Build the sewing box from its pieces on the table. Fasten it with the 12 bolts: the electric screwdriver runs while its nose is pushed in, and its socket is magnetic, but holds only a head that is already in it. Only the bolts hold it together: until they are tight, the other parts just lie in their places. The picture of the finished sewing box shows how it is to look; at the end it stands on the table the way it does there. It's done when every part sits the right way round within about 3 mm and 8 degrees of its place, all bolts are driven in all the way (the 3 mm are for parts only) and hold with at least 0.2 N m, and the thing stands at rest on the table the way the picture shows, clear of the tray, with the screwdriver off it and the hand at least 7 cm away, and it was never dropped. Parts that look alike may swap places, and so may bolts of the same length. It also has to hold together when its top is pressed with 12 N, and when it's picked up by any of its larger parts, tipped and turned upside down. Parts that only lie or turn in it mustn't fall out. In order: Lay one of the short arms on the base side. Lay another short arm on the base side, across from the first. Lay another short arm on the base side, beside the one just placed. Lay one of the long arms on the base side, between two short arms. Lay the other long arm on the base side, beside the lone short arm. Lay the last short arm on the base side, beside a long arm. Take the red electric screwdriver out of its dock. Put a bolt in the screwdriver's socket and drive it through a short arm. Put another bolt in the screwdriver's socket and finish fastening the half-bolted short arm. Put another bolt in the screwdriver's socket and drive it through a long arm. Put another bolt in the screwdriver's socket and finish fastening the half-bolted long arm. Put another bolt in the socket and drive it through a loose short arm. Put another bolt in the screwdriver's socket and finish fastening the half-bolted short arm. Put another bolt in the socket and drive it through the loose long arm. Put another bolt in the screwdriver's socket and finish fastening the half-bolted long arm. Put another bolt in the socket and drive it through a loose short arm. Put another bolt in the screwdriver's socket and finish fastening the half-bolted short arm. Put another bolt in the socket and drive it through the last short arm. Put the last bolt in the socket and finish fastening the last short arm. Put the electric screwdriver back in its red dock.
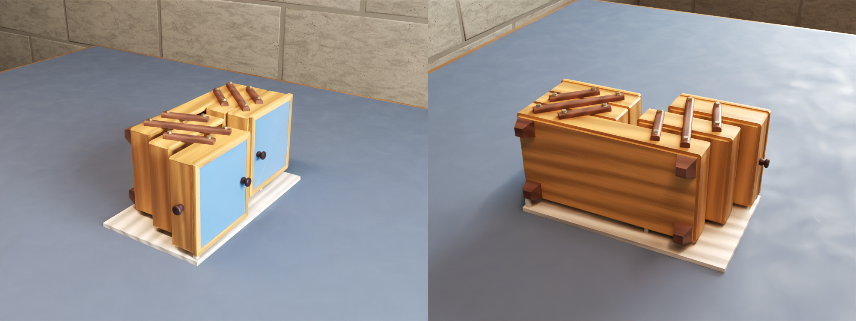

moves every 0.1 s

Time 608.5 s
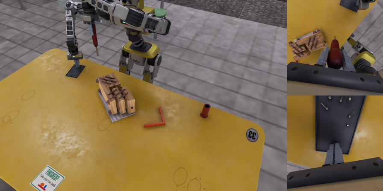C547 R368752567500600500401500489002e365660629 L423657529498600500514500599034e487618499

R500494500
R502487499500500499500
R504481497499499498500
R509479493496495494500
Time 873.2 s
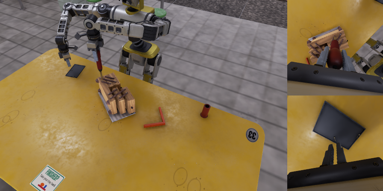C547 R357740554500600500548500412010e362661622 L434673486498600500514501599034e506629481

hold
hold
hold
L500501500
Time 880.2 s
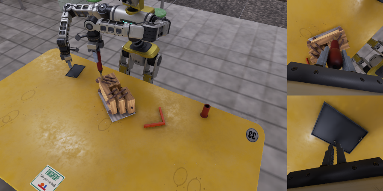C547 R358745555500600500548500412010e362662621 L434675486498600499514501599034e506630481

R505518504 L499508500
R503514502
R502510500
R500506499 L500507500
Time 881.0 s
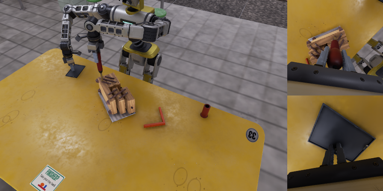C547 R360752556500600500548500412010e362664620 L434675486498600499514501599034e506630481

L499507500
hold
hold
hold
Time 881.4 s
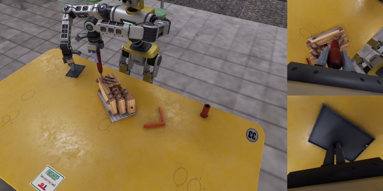C547 R360752556500600499548499412006e362664620 L434676486498600499514501599034e506630481

hold
L500507500
hold
hold
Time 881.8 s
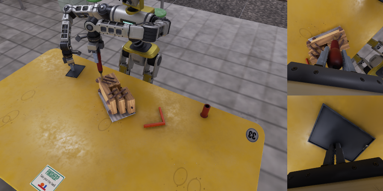C547 R360752556500600499548499412006e362664620 L434676486498600499514501599034e506630481

L499507500
hold
hold
L500507499
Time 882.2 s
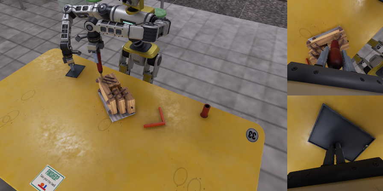C547 R360752556500600499548499412006e362664620 L434676486498600499514501599034e506630481

hold
hold
L499507500
hold
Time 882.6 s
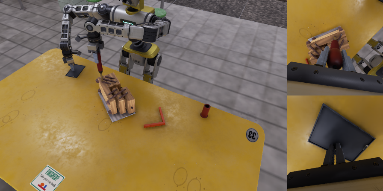C547 R360752556500600499548499412006e362664620 L434676486498600499514501599034e506630480

hold
hold
hold
hold
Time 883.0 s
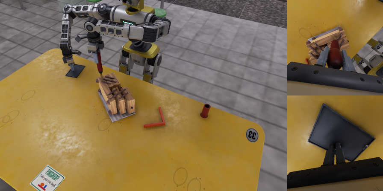C547 R360752556500600500548499412006e362664620 L434676486498600499514501599034e506630480

L500507501
hold
hold
hold
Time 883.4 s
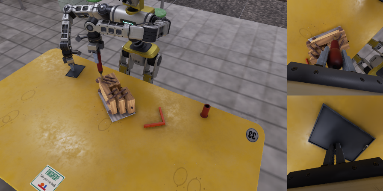C547 R360752556500600500548499412006e362664620 L434676486498600499514502599034e506630480

L499507499
hold
hold
hold
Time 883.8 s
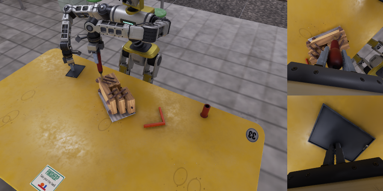C547 R360752556500600500548499412006e362664620 L434676486498600499514501599034e506631480

hold
hold
hold
hold
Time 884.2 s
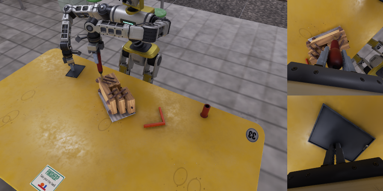C547 R360752556500600500548499412006e362664620 L434676486498600499514501599034e506631480

hold
hold
hold
hold
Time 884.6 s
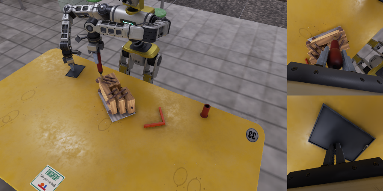C547 R360752556500600500548499412006e362664620 L434677486498600499514501599034e506631480

hold
hold
hold
hold
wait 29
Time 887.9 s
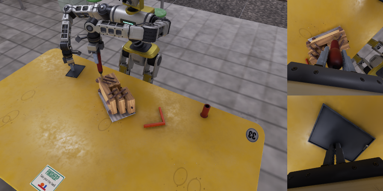C547 R360752556500600500548499412006e362664620 L434677486498600499514501599034e506631480

hold
hold
hold
hold
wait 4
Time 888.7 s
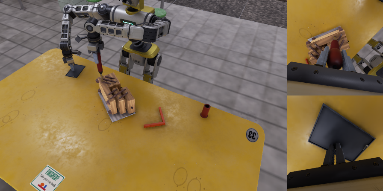C547 R360752556500600500548499412006e362664620 L434677486498600499514501599034e506631480

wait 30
R500501499 L500505500
R501500499 L500504500
R503500498 L500501500
R506499497 L500497500
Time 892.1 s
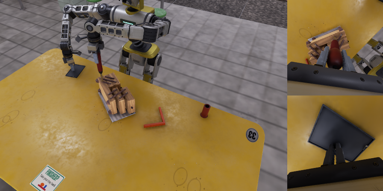C547 R360752556500600500548500412006e362664620 L434676486498600499514501599034e506630480

R508499497 L500494501
R510499497 L500491501
R509500498 L499483504
R507501499 L498480509
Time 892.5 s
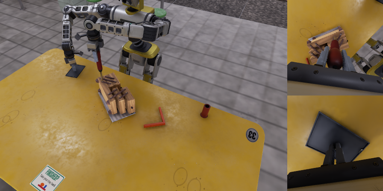C547 R364752554500600500548499412006e362665619 L434672486498600500514501599034e506629481

R504501500 L495481517
R502501500 L492482527
L491483535
R500501500500500500505 L491485539
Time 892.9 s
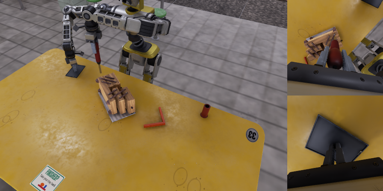C547 R365752554500600500548500412006e362665619 L431665497498600500514501599034e502624485

L491486541
L491487542
L490486542
R499500500 L490487541
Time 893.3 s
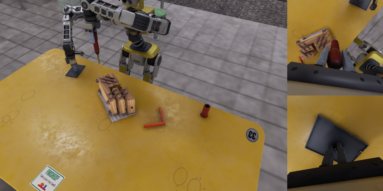C547 R365752554500600500548500412011e362665619 L427659514498600499514501599034e495619492

R497500499 L491490537500500501500
R495500497 L492494531
R494500495 L495497521
R493501496 L497500511
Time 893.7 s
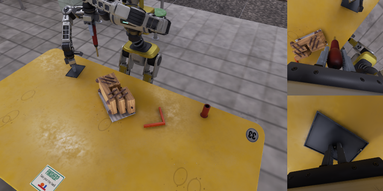C547 R364752553500600500548500412011e361666618 L423656528497600499514501599034e489616498

R493501496
R494501496 L499500501
R496502497
hold
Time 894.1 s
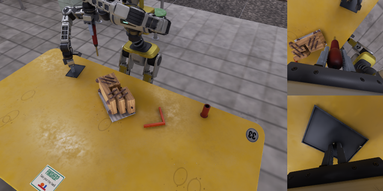C547 R362752552501600500548500412011e361666617 L423657529497600499514501599034e488616499

hold
R499503500500500500488
hold
hold
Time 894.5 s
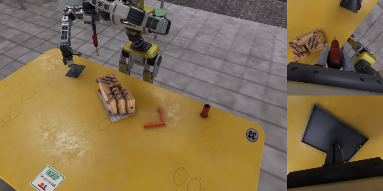C547 R361752552500600500548500412002e361666617 L423657529497600499514501599034e488616499

hold
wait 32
R500501500
R500498500
R501492500
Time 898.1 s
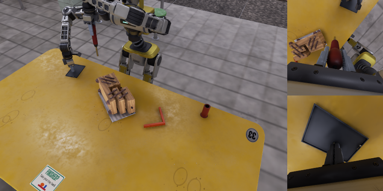C547 R361752552501600500548500412002e361666617 L423657529497600499514501599034e489616499

R503484500501500499500
R509479498502500495500
R518478494504501489500
R528479491506503483500
